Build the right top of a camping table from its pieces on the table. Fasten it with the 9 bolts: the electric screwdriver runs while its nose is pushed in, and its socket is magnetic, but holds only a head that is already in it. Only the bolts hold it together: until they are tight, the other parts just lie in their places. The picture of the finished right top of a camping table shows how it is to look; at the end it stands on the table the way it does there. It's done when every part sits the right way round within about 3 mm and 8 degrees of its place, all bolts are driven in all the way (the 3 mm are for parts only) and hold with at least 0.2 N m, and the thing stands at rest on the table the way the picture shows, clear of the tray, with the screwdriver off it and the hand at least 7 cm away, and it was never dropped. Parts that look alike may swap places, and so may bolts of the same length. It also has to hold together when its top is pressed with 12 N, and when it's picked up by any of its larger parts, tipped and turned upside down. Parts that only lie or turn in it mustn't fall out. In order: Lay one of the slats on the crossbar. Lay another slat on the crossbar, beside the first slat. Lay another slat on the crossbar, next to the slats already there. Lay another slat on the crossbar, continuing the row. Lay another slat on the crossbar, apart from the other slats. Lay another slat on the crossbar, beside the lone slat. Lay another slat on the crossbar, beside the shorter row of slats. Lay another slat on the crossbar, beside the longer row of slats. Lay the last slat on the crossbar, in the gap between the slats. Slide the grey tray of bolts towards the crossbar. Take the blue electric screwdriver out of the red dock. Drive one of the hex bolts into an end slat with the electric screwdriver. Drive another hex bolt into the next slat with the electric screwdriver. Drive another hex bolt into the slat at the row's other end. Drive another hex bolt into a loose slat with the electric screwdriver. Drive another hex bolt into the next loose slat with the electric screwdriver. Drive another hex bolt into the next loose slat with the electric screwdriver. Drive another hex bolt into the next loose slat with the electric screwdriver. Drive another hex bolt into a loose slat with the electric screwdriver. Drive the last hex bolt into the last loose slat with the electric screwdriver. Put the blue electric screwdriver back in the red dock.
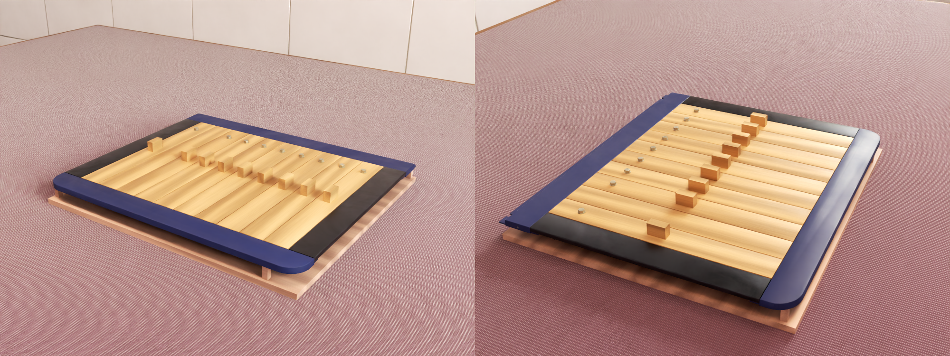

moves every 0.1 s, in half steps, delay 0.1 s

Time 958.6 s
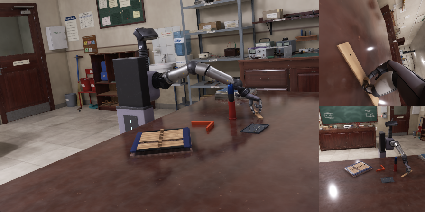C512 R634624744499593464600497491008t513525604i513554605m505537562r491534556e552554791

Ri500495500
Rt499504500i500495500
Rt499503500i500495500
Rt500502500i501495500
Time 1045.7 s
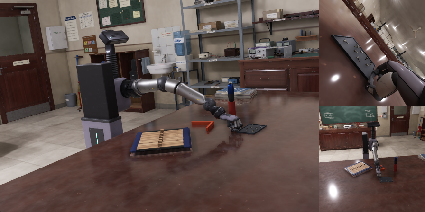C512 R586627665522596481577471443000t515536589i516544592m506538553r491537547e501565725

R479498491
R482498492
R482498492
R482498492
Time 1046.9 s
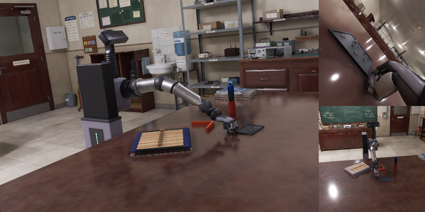C512 R580628661522596481576471442000t515535589i516542591m506538553r491537547e498564723

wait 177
R499494503t502513492i503487490
R499486503t503519486i505481483
R501476506i505482484r500499500
R510472517503502505500t502512492i503488490m500499502r500499502
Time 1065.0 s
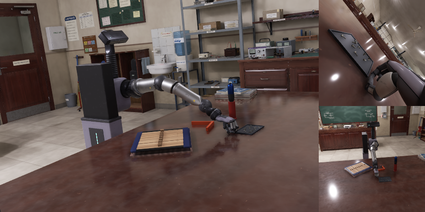C512 R580628661522596481576471442000t515535589i516542591m506538553r491537547e498563723

R523476528507502508500t500501499i500500498m499499506r500498505
R537484541510504513500t500492501i499509500
R544490544511504512500t499494502i499508501r500499505
R541494543510504513500t500491502i499509501m500500502r500499504
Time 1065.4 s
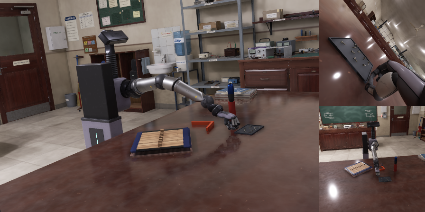C512 R583624664518597484577476441000t515534589i516544591m505536557r491535551e500562725

R533496537509504511500i499506501m500500502
R519496524t500496500
Rm500500502
Rm500500502
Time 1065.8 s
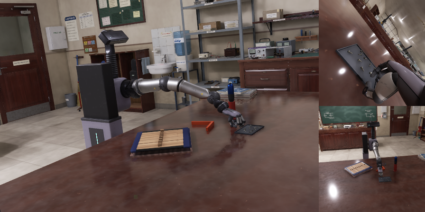C512 R589624670512599488577484438007t515526591i515553592m505536560r491534555e505566728

hold
hold
Rm500500501
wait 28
R498500504
R499504505
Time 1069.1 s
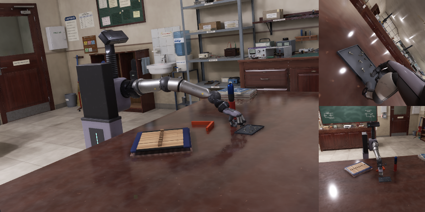C512 R589623670511599489577484438008t515525591i515554592m505536562r491534555e506567728

R499508505500498500500
R499510505
R499512505
R499512505
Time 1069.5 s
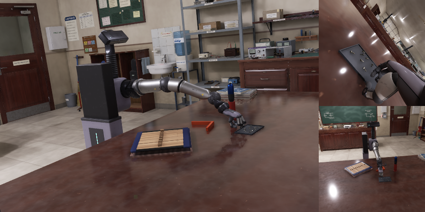C512 R589625671511599489577484438008t515525591i515554592m505536562r491534555e506567728

R499510505
R498508504
R498506504
R498506504
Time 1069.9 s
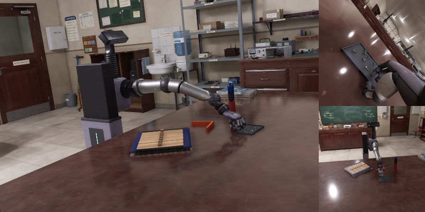C512 R589627671511599489577484439008t515525591i515554592m505536562r491534555e506568729

R498506504
R497506502
R497506502
R497506502
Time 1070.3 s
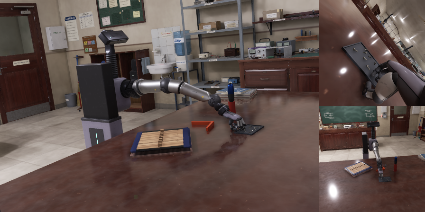C512 R589628671511599489577484438008t515525590i515554592m505536562r491534555e506569729

R499498503
hold
hold
Rt499500500
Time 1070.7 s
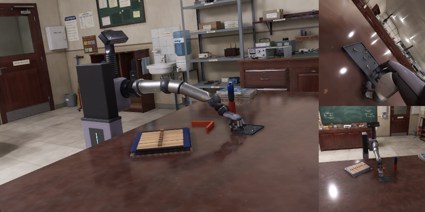C512 R589628671511599489577484439008t515525590i515554592m505536562r491534555e506569729

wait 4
Rt500504500i500495500
hold
R498498504i501495500
Ri501495500
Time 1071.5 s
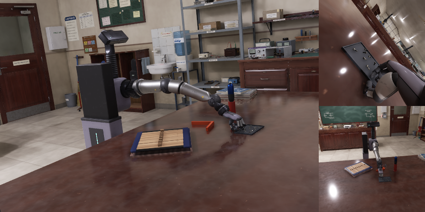C512 R589628671511599489577484439003t514528590i515550592m505536562r491534555e506569729

Rt500502500i500495500
Rt500502500i500495500
Rt500503500i500495500
Rt500504500i500501500
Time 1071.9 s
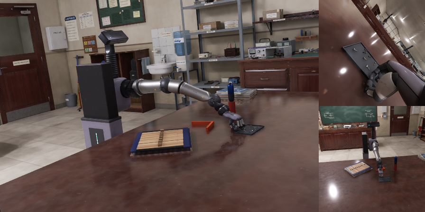C512 R589628671511599489577484439000t514530590i516546592m505536562r491534555e506569729

R498500504t500504500i500501500
Rt500504500
Rt501500500i500499500
Rt501503498i501495498m500500499
Rt502508495i502490495m500500497r500500498
Rt501510493i502489493
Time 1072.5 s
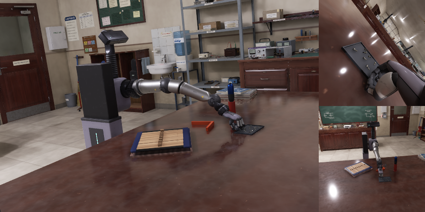C512 R589628671511599489577484439000t515534590i516546592m505536561r491534555e506569729

Rt501511493m500500497r500500497
Rt502512492i503488492m500500497
Rr500500498
Rm500500497r500500498
Rr500500498
Rm500500497r500500498
Rr500501498
Rm500500498r500501498
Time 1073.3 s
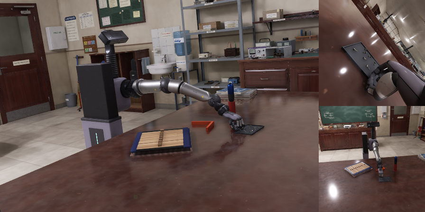C512 R589628671511599489577484439000t515534590i516546591m505537555r491534549e506569729

Rm500501498
Rr500501499
Rr500501499
R494500501500500500500
R491502501r500501499
R488502500
R486502499
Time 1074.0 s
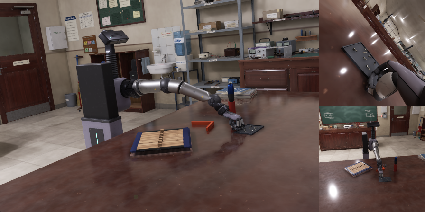C512 R589628671512599489577484438000t515534590i516546591m505538553r491536547e506569728

R483502498
R480502498t501511493
R479502496
R479502496
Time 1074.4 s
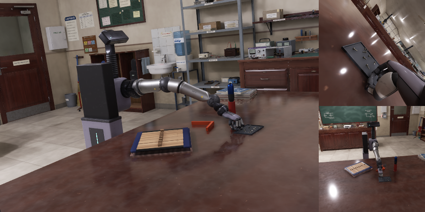C512 R588628671512599489577484439000t515535590i515547592m505538553r491536547e505567728

R479502496t500510494
R479502496i503486492
R479504496
R479504496
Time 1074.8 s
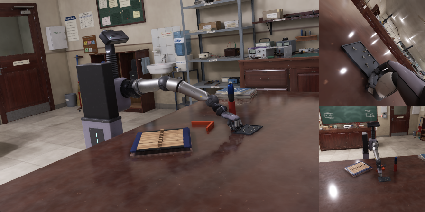C512 R586628670512599489577484439000t515535589i515547592m505538553r491536547e504565727

R479504496501500502500i503486491
R479504496t500509495
R479504496
R477504497i503485491
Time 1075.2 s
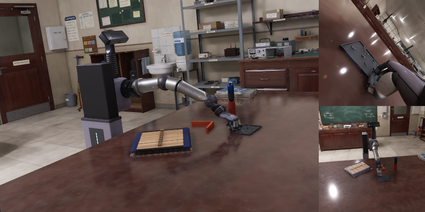C512 R584628670512599490577484439000t515536589i516547592m505538553r491536547e502564726

R477504497
R476504495t501508495
R476504495i503485490
R477504497
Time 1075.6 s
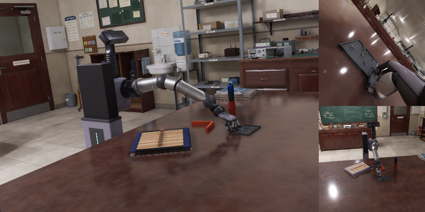C512 R582628669512599490577484439000t515536589i515548592m505538553r491536547e501562725

R480504498
R480502498t500508496
R479502496
R477504497
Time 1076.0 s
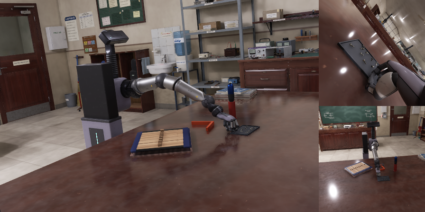C512 R581628668512599490577484439000t515536589i516548592m505538553r491536547e500561725

R477504497
R480504498
R480506498
R480506498
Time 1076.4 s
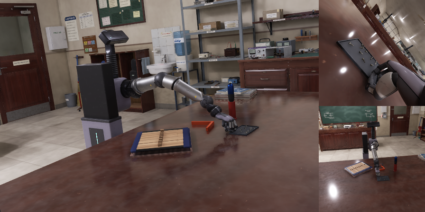C512 R579628667512599490577484439000t515536590i516548592m505538553r491536547e499559724

R479506496
R477506497
R477506497
R477506497
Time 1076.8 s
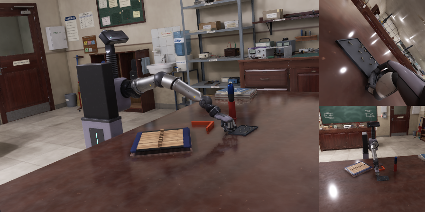C512 R577628667512599490577484438000t515536590i516548592m505538553r491536547e498558724

R477508497t502510493i503486492
R476508498
R476508498
R477506500i503485492
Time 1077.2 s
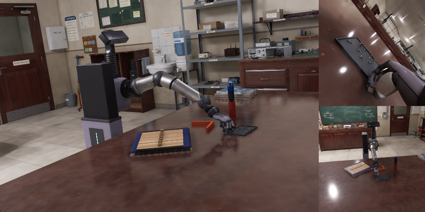C512 R575628666512599490577484438000t516536589i515548592m505538553r491536547e496557723

R478506499
R481506499t500506496
R482506501
R482506501
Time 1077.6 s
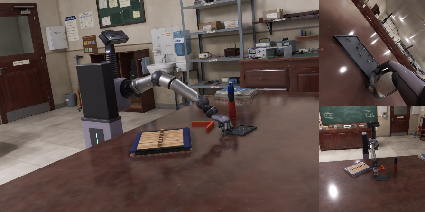C512 R573628665512599490577484438000t516539588i516548591m505538553r491536547e495556722

R482506501
R479506500
R479506500
R477508500
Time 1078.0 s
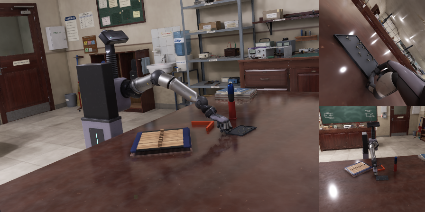C512 R571628665512599490577484439000t516539588i516547591m505538553r491536547e494555722

R476506498
R475506496
R476506495
R475506493
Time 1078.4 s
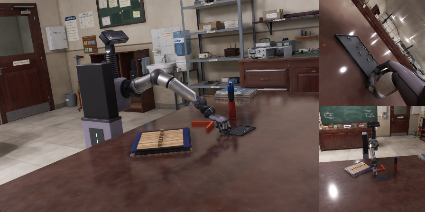C512 R570628665512599490577484439000t516539588i516547591m505538553r491536547e493554722

R475500493
hold
R484500496i502487493
R489500497t501507495
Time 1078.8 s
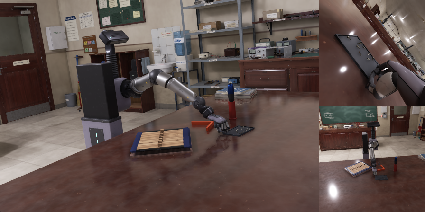C512 R568628665512599490578485439000t515538588i516546591m505538553r491536547e492554721

R492498498
R495498499t501508495
hold
hold
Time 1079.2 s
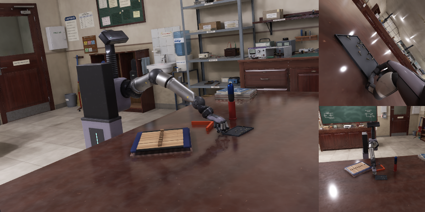C512 R567627664511599490577485439000t515537588i516545591m505538553r491536547e491553721

hold
hold
hold
hold
hold
hold
hold
hold
hold
hold
hold
hold
hold
hold
Ri502488493
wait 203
R495500499
R495502499
R495506499
R494510497
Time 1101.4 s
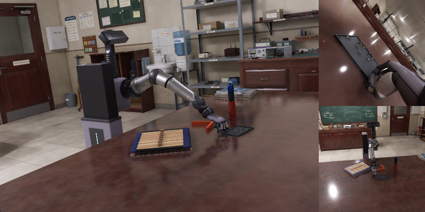C512 R567627664511599490577485439000t515537589i516545591m505538553r491536547e492553721

R491510496
R487510494
R484512493
R481512490
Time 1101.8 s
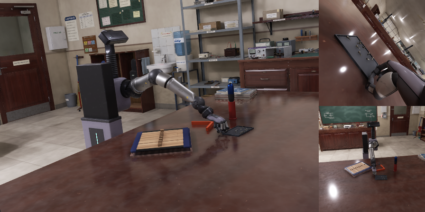C512 R567628664512599490577484439000t515537588i516545591m505538553r491536547e491554721

R478512490
R477512488i502487493
R473510485
R475510484
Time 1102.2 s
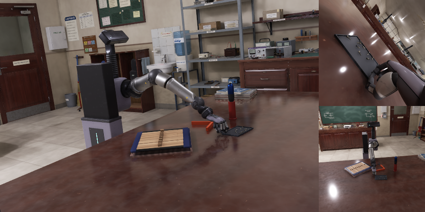C512 R567628664512599490577484439000t515538588i516546591m505538553r491536547e491554720

R473510485
R475510485
R475510485
R474510483
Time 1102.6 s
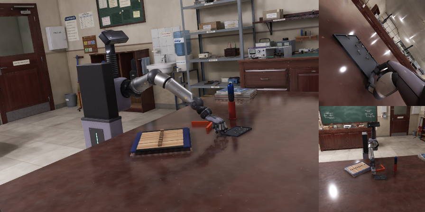C512 R565628663512599490577484439000t515538588i516546591m505538553r491536547e489554720

R472510484
R472510484
R472510484
R474512483
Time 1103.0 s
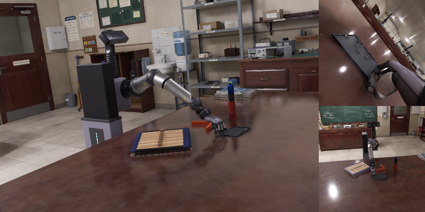C512 R563628662512599490578484439000t515538588i517546591m505538553r491536547e488554719

R474512483
R473512481
R473512481
R473512481t501507496i502488494
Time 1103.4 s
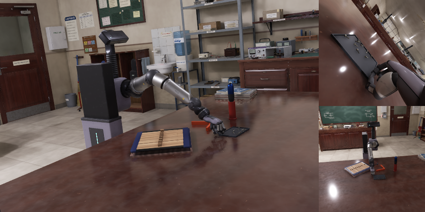C512 R562628661512599490578484439000t515538588i517546591m505538553r491536547e487554718

R471512482t501506497i501489495
R471512482t500505498i501490496m500500501r500500501
R472512484
R472512484t501506497
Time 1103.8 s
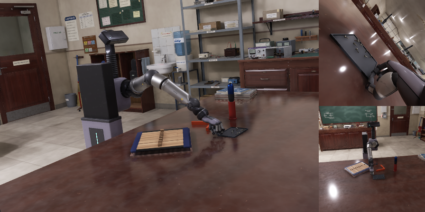C512 R560628660512599490578484439000t515537588i517546591m505538553r491536547e485554717

R472512484
R472512484t500504498i500491496m500500501
R476510486t500503499i500492497r500499501
R482510489m500500502
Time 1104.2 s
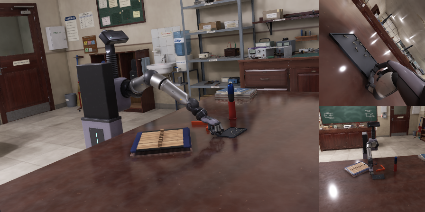C512 R559628659512599490577484439000t516538588i520546591m505537554r491536548e484554717

R490508494
R493508495t501500500i500493498r500500501
Rt501501500i501493498
Rt501502500r500500501
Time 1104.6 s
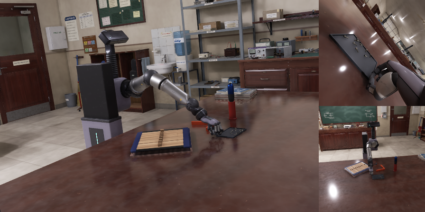C512 R559628659512599490578484439000t514537588i516546591m505537556r491535549e484554717

R491508496t501503499i501492497
Rt501504499
hold
Rt502505498i502491496
Rt502506498i502490495r500500499
Rm500500499
Rt502507497i502489494
R491512496t502505498i502491496
Rt501501500i501495498m500500502r500499503
R494506497t500491502i499505500m500499506r500498506
R493496495t500492503i499505501m500500504
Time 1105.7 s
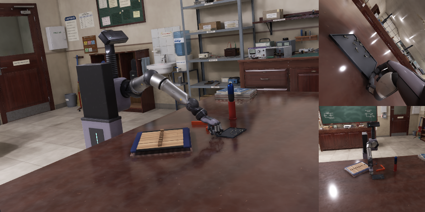C512 R559628659512599489578484439000t514537588i516546591m505537555r491535549e484554717

R490480499t500487504i498508502m500500505r500500504
R485460502t501487504i498508502m500500502
R479438508t500494501i498508501m500500502
R477426520t500499500i499502500m500500501
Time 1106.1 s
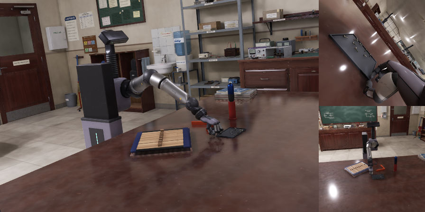C512 R557626658511599490578485439006t514526591i515552592m505537561r491534555e483552717

R478426522t500502500i500499500m500500501
R480434521
R486452515i500498500
hold
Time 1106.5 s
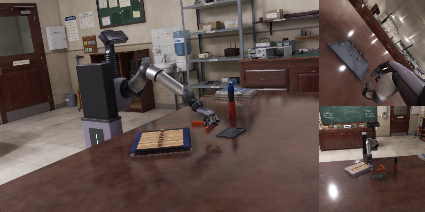C512 R554615661511599489577485438008t514525591i515554592m505537562r491534555e479542720

hold
hold
hold
hold
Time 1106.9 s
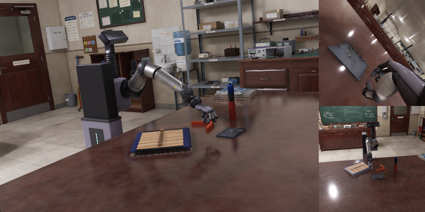C512 R553612662511599490577485439007t515526591i515553592m505537562r491534555e478540721

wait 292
R499492503
R499484503
R499476503
R499470503
R499474503
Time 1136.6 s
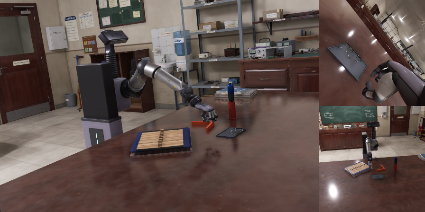C512 R553610662511599490577485439007t515526591i515553592m505537562r491534555e477539721

R499482503
hold
hold
hold
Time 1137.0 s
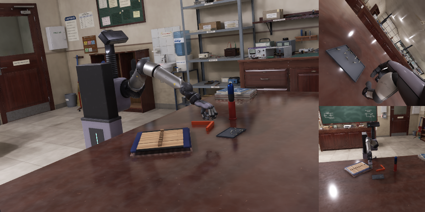C512 R553607662511599490577485439007t515526591i515553592m505537562r491534555e476538722

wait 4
Rt500499502i500502503m500500502
Rt500491509i498512510m499500513r500498508
Rt500478514i500524513m498515533r499506530
Rt500469511i502529509m497543540r498528545
Rt499473504i503521503m499548530r498551537
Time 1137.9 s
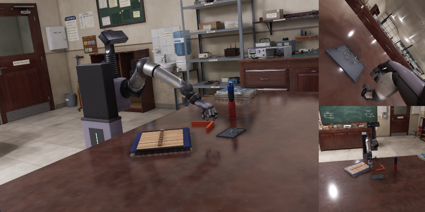C512 R553607662511599490577485439022t515517600i513565602m505537577r492532566e476538722

Rt498484499i504512499m500538511r499547518
Rt498493498i502505499m501520500r500531503
Rr500515499
Rr500507499
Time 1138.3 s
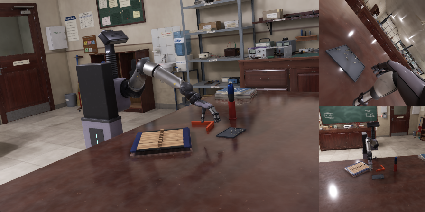C512 R553607662511599490577485439081t513490604i517588605m504587605r489585603e476538722

hold
hold
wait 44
Re491508492
Re481516483
